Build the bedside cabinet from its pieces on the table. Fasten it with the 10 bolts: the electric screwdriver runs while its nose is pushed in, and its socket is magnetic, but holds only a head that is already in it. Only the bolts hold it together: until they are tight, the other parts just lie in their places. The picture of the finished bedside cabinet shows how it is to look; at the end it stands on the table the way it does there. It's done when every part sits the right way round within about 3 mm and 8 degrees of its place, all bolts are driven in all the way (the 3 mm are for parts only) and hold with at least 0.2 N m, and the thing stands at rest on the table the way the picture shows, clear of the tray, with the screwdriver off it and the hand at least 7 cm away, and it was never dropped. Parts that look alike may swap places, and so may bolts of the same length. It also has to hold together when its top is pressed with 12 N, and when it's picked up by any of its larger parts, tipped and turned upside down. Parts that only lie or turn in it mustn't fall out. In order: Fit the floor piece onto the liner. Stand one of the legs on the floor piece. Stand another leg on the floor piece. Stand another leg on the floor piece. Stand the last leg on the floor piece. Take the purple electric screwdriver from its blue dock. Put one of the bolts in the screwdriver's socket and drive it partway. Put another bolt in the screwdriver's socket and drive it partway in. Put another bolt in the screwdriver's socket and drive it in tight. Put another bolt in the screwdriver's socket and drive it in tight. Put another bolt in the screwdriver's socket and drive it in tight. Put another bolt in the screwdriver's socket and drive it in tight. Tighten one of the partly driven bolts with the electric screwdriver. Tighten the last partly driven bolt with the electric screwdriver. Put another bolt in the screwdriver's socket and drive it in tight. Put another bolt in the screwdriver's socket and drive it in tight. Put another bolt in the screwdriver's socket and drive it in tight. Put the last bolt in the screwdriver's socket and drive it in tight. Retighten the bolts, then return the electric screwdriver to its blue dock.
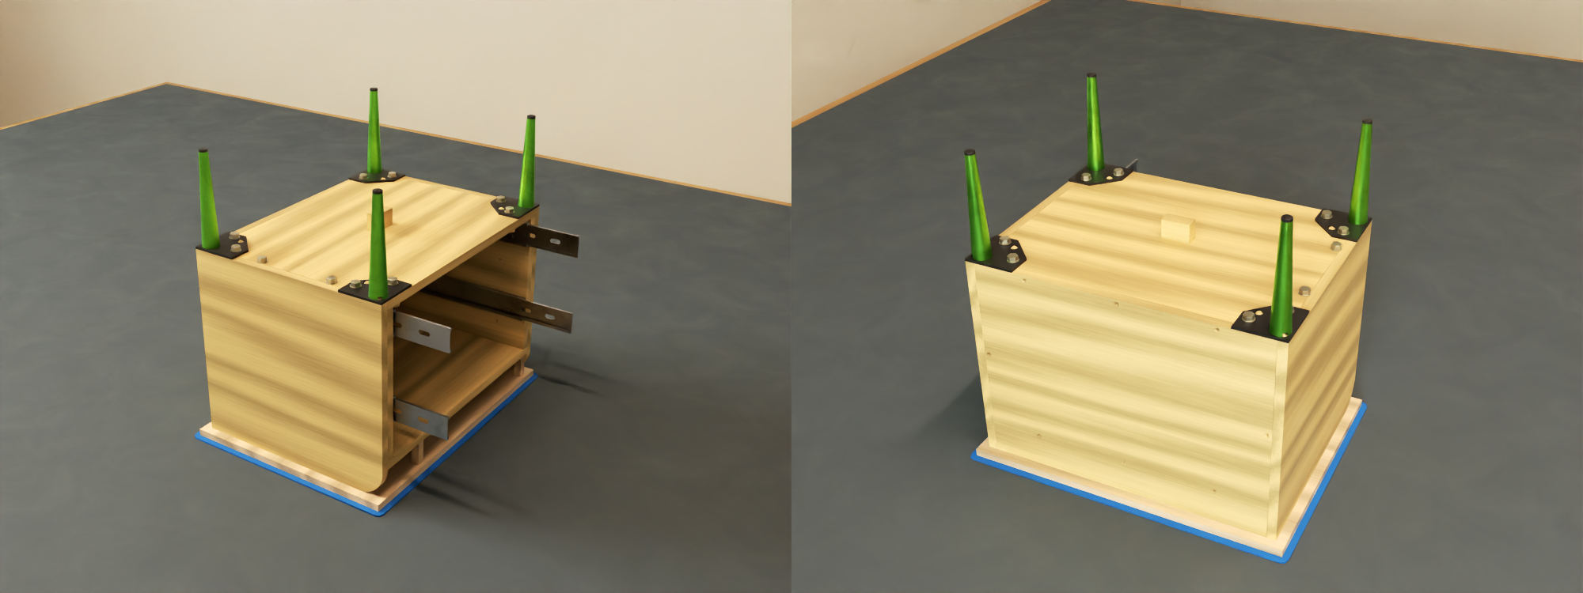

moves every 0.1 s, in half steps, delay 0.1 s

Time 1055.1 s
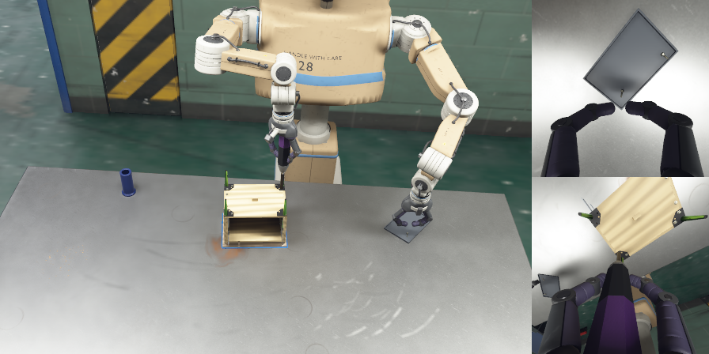C541 R528784598503600505419500559026t500474645i500517645e475703609 L631839583497599513600502503013t500515630i500486630e655743611

hold
R496506504
hold
hold
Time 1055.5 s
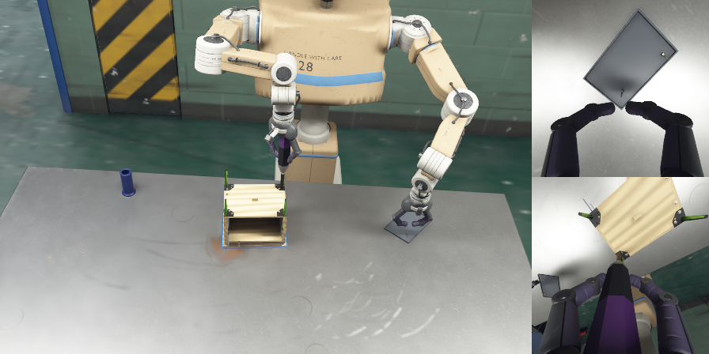C541 R528784598503600505419500559026t500474645i500517645e475703609 L631839583497599513600502503013t500515630i500486630e655743611

R498504504
L498504502
L498522502500498500500
L498536502
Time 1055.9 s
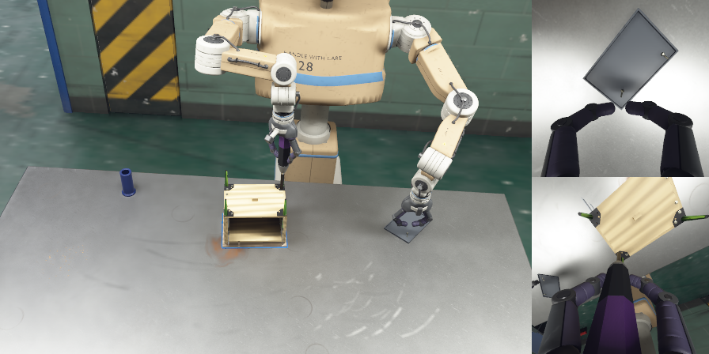C541 R528784598503600505419500559026t500474645i500517645e475703609 L631839583497599513600502503013t500515630i500486630e654744610

L498540502500498500500
L498538504
L498530504498498500500
R498506504 L498520502
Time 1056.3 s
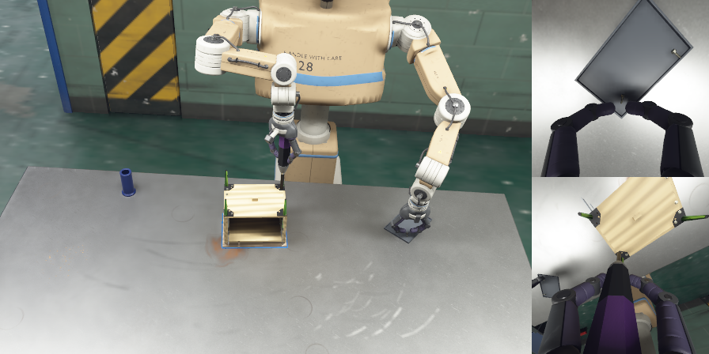C541 R528784598503600505419500559026t500474645i500517645e475703609 L631848583497599514600502504013t500515630i500486630e650748611

hold
R496504504 L498500502
hold
hold
